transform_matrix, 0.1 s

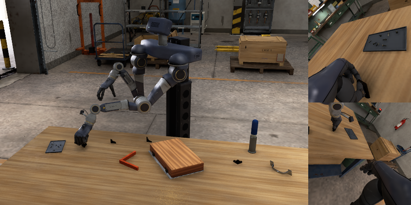R 321 -283 169, 0 0 -100, 100 0 0, 96, tips 15 -12 123, 21 106 124, 4 106 125, -13 107 122, -28 104 102. L 680 3 17, 0 0 -100, -98 -21 0, 0, tips 18 -38 106, 19 -50 108, 7 -44 67, -10 -42 59, -22 -41 54. Base. Camera 1383 1634 946, -57 -74 -35, -79 62 -1
right matrix: -0.003 1.000 -0.001 0.321 1.000 0.003 0.001 -0.283 0.001 -0.001 -1.000 0.169; gripper: 0.096; thumb: 0.015 -0.012 0.123; index: 0.021 0.106 0.124; middle: 0.004 0.106 0.125; ring: -0.013 0.107 0.122; little: -0.028 0.104 0.102
left matrix: 0.207 -0.978 -0.001 0.680 -0.978 -0.207 -0.003 0.003 0.003 0.002 -1.000 0.017; gripper: 0.000; thumb: 0.018 -0.038 0.106; index: 0.019 -0.050 0.108; middle: 0.007 -0.044 0.067; ring: -0.010 -0.042 0.059; little: -0.022 -0.041 0.054
base: 0.000 0.000 0.000

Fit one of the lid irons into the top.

right matrix: -0.003 1.000 0.000 0.321 1.000 0.003 -0.001 -0.283 -0.001 0.000 -1.000 0.169
left matrix: 0.224 -0.975 -0.001 0.678 -0.975 -0.224 -0.003 0.008 0.002 0.002 -1.000 0.036; thumb: 0.018 -0.041 0.105; index: 0.020 -0.048 0.106; ring: -0.010 -0.041 0.059; little: -0.021 -0.040 0.054
